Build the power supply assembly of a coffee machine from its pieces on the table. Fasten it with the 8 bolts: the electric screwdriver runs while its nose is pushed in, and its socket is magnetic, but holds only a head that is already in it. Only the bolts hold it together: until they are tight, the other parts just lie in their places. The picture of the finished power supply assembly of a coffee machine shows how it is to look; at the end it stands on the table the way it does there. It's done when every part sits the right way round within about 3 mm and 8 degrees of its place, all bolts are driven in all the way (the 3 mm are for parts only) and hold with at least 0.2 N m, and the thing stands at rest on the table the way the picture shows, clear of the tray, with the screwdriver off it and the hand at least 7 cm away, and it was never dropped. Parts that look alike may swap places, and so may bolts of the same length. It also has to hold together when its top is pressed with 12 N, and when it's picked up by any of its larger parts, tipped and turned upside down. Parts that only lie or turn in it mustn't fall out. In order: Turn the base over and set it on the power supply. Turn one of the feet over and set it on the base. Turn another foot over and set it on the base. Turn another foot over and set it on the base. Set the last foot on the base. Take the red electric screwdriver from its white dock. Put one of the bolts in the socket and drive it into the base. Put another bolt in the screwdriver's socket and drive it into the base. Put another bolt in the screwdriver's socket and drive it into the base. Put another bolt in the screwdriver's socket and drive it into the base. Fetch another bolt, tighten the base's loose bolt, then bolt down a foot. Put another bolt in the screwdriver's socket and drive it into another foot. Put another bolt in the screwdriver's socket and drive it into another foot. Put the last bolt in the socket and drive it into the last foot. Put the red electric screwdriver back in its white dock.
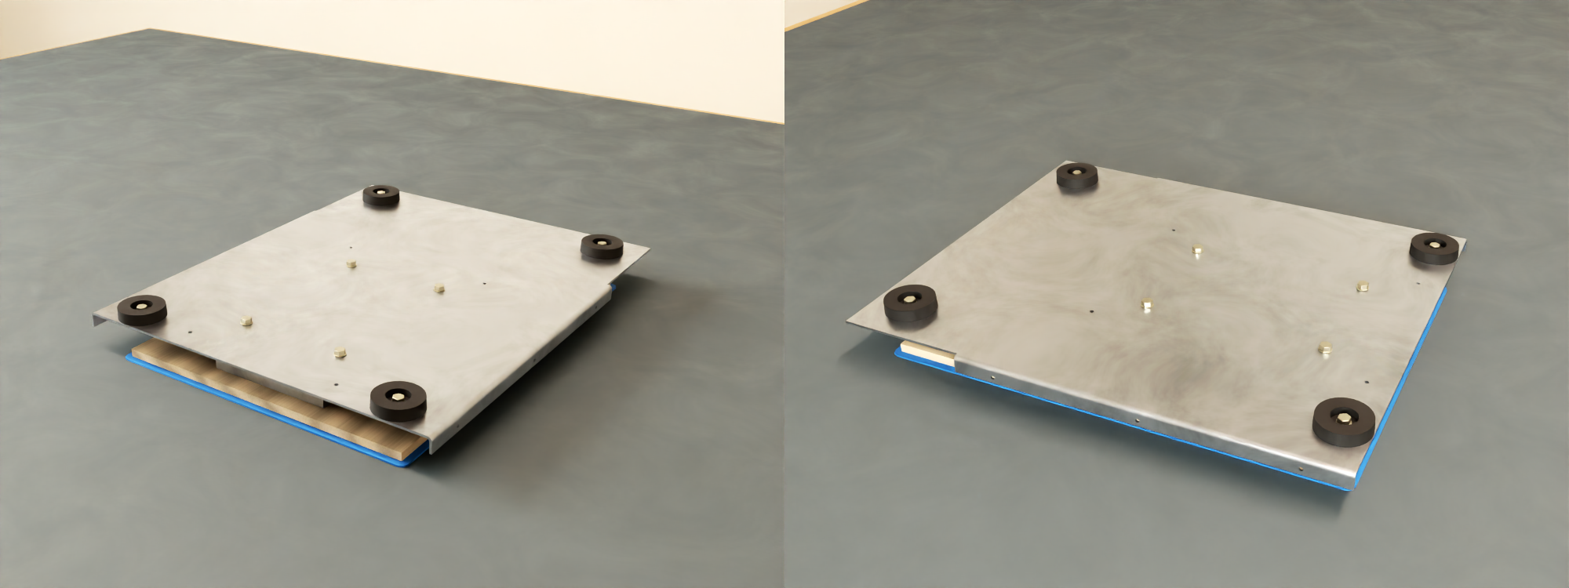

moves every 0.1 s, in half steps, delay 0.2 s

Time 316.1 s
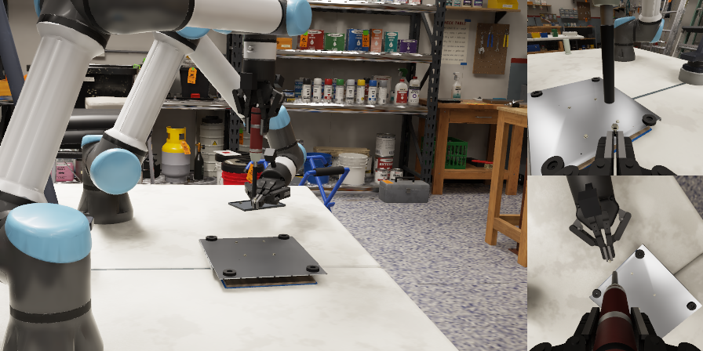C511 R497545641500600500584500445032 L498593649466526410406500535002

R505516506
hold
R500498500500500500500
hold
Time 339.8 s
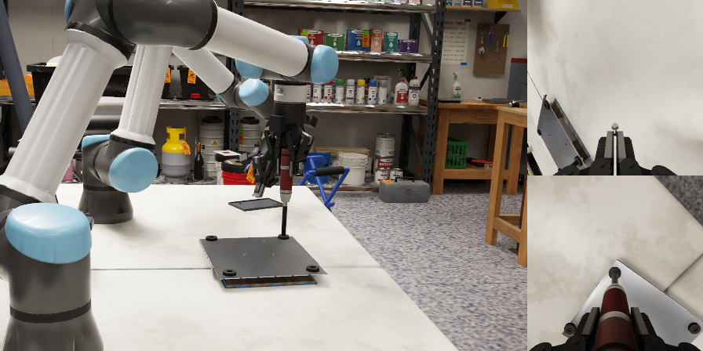C511 R515570636500600500576500435032 L499598698476574437542566562002

L498496446495464544500
L498496446497466545500
L500496445496466548500
L498496446496468548500
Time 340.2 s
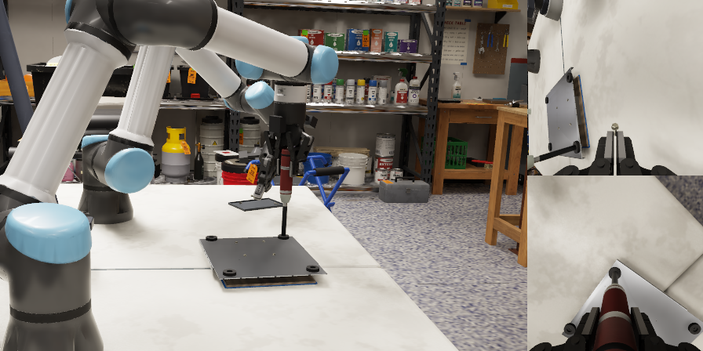C511 R515570636500600500576500435032 L499596686471563428500575566002

L497498447499472548500
L500498448501472550500
L501496449501472550500
R499510498 L501496449501474550500
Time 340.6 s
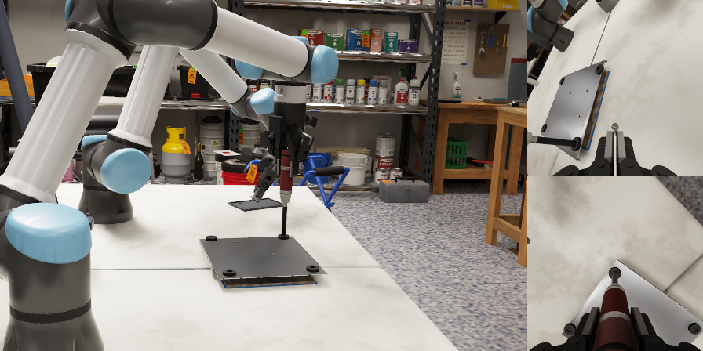C511 R515570636500600500576500435032 L498596674467552421458567561002

L498496449501476550500
L498496449500476552500
R500508500 L499496450503478553500
L499496450502480551500
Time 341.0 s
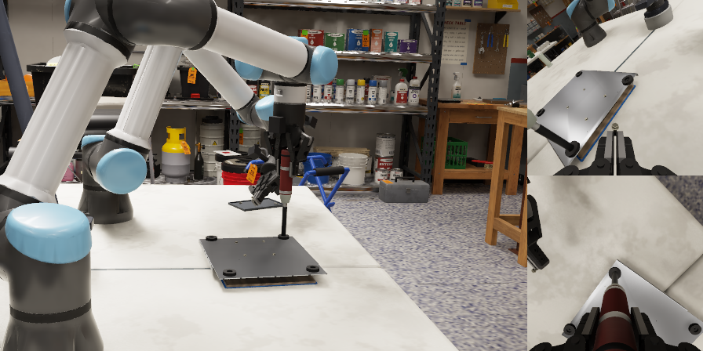C511 R515570636500600500576500435032 L498595663466540415426544551002

L499494456502482548500
L500496463501484541500
L499498474502488530500
L500498484502492517500
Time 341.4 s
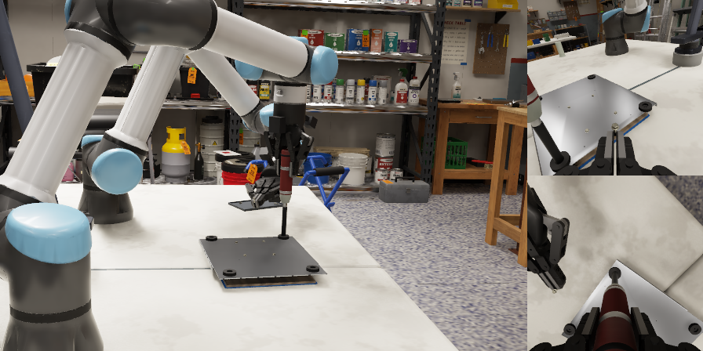C511 R515570636500600500576500435032 L498594652465529411409511539002

R500510500 L499498493
hold
L500500500500500500500
hold
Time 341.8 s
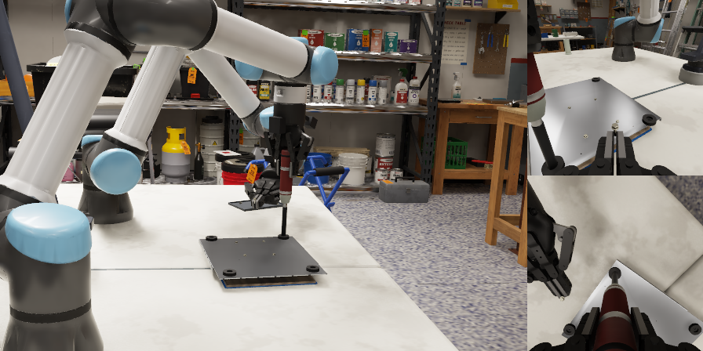C511 R515570636500600500576500435032 L498593649466526410406500535002

hold
hold
hold
hold
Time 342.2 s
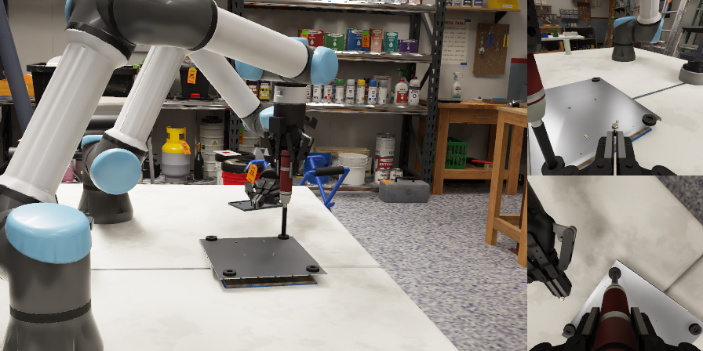C511 R515570636500600500576500435032 L498593649466526410406500535002

R500510500
hold
hold
hold
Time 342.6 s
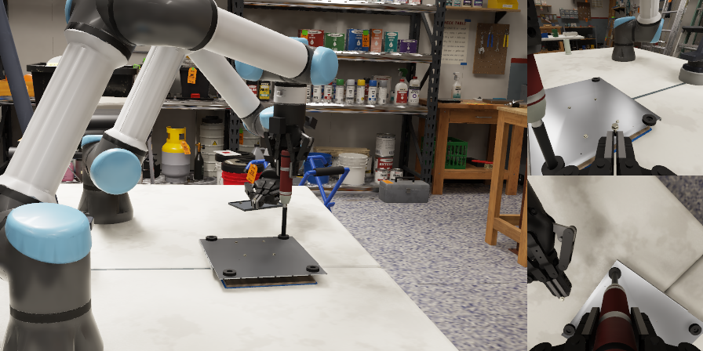C511 R515571636500600500576500435032 L498593649466526410406500535002

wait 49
R500506500
R499498498
R499488498
R500476500
R498462501
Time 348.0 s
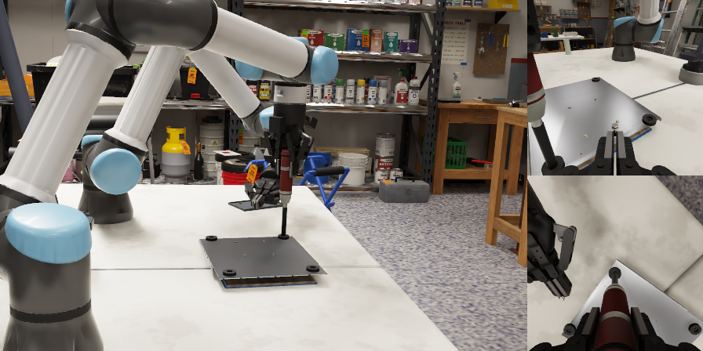C511 R515570636500600500576500435032 L498593649466526410406500535002

R487444506500504500500
R474434512500508500500
R457428521500510500500
R446428526498514501500
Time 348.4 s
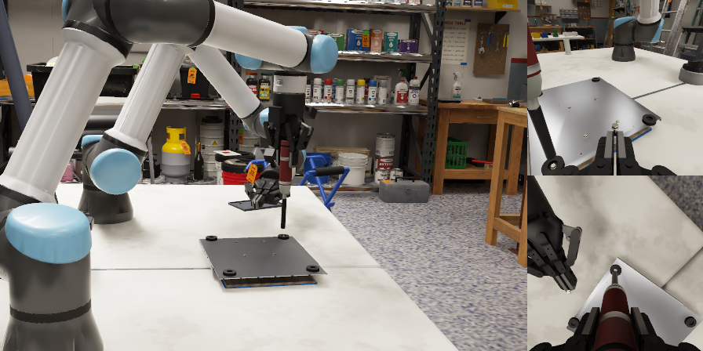C511 R513563637500600500575500434032 L498593649466526410406500535002

R444432527498514501500
R454448523500512500500
R469478516
R487506509501504502500
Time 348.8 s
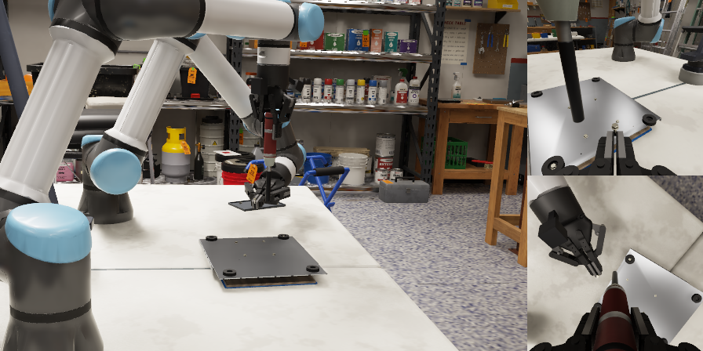C511 R503547642500600500568500427032 L498593649466526410406500535002

R495512504500502503500
hold
hold
hold
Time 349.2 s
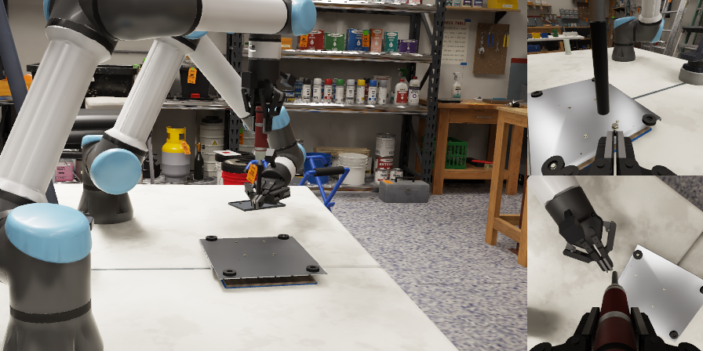C511 R499546644500600500565500424032 L498593649466526410406500535002

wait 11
R498500501
R497502505
R494504508
R492506509
R492506509
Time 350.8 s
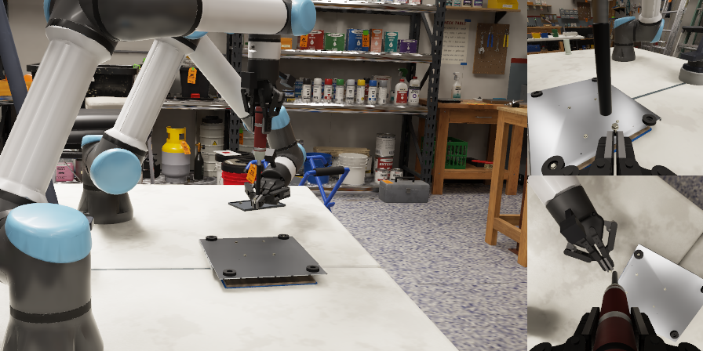C511 R498546645500600500566500424032 L498593649466526410406500535002

R495506507
R498504504
R500504500
R500504500
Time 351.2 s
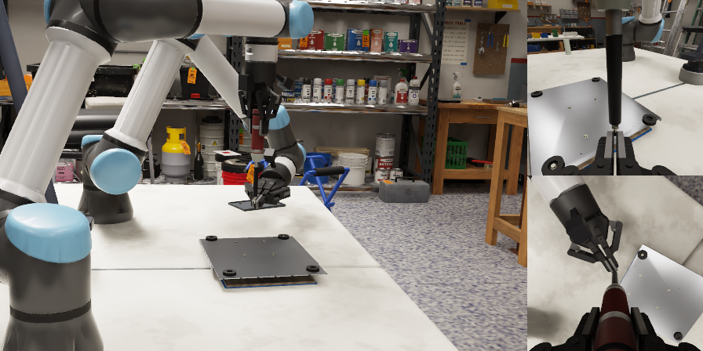C511 R497548646500600500566500425032 L498593649466526410406500535002

hold
R498500501
R497500500
R497502497
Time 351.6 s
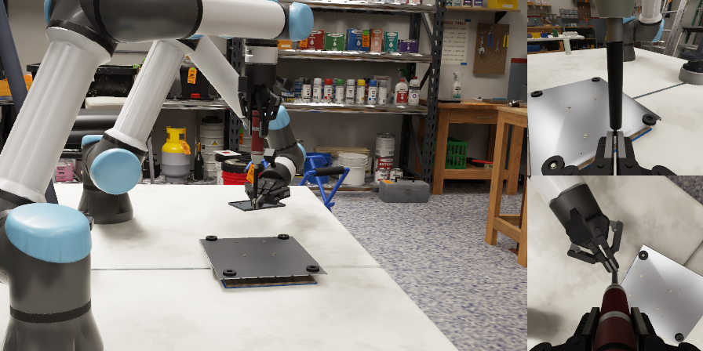C511 R497549647500600500566500424032 L498593649466526410406500535002

R502500496
R503500497
R504500499
R503500503
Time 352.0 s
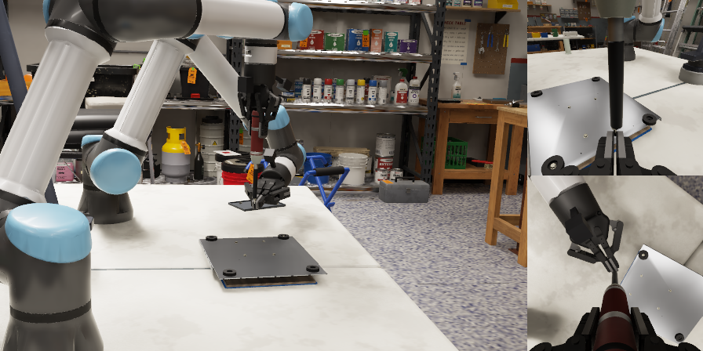C511 R497549646500600500566500424032 L498593649466526410406500535002

hold
R498500504
R497500503
R496500501
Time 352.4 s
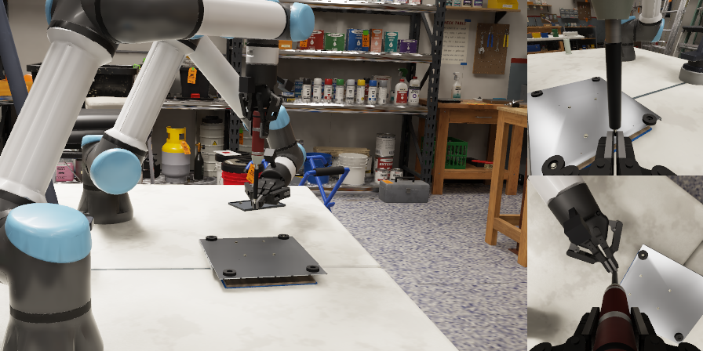C511 R497549646499600500566500424032 L498593649466526410406500535002

R499500498
hold
hold
R500498500
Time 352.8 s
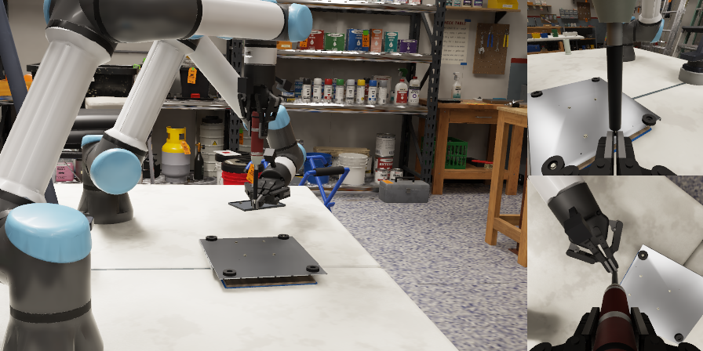C511 R497549646500600500566500425032 L498593650466526410406500535002

hold
hold
hold
R500498500501500502500
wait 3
L500500500500500500514
L500500500500500500506
hold
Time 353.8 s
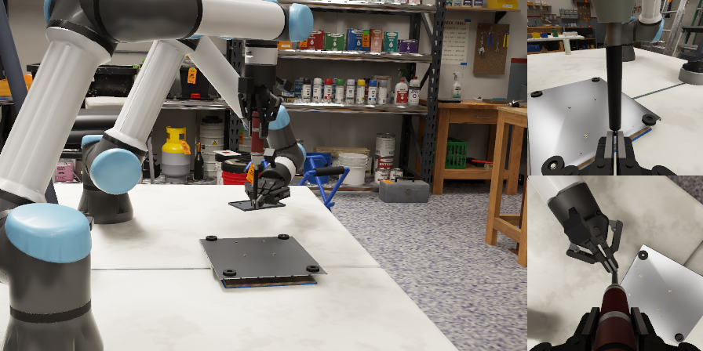C511 R497549646500600500566500424032 L498593649466526410406500535002

hold
hold
hold
hold
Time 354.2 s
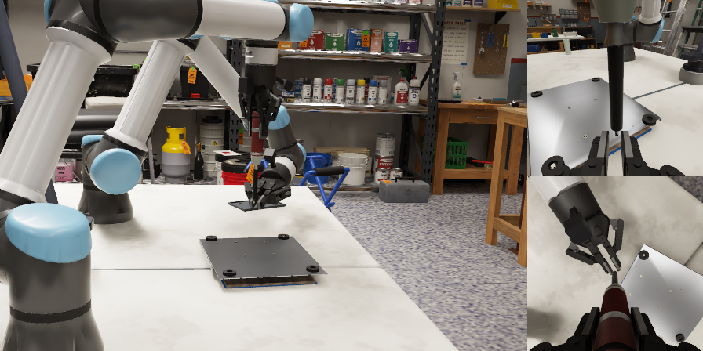C511 R497549646499600500566501424032 L498593649466526410406500535012

R499484498 L506496513
R496468495 L510492531500500500497
R476480481 L510492555509502495500
R450512461 L506496577521502490500
R434536448 L496504588534504484500
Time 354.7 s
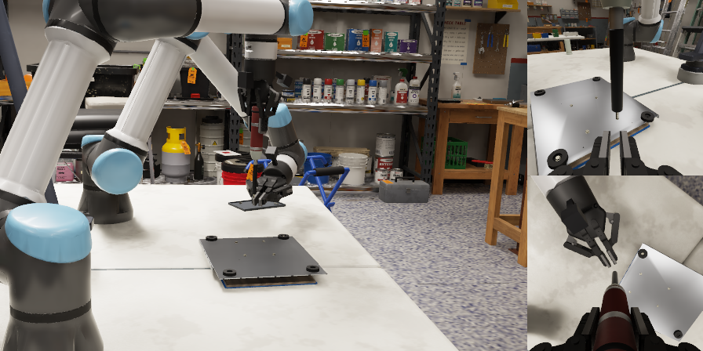C511 R496546646499600500566501424032 L499592654466527410406500535008

R429544442 L487512595546504479500
R432542445499500498500 L483512597551504477500
R434540448 L481512601553506476500
R451538458 L481514601553506476500
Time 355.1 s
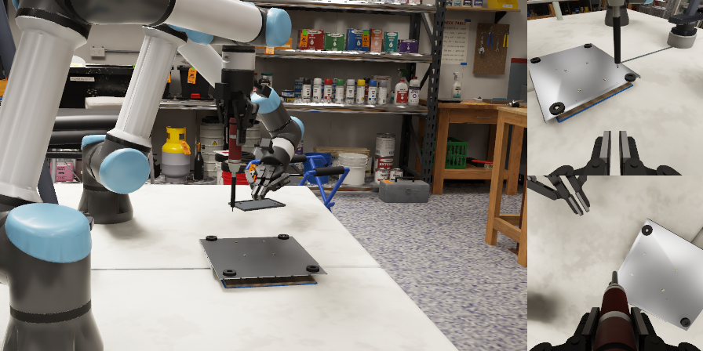C511 R482554634499600501566501424032 L498593674470553421407503537008

R468534472 L481514601554506474500
R484532487 L482512602556506476500
R495530497 L484510601556506476500
R499518498 L484510601554506477500
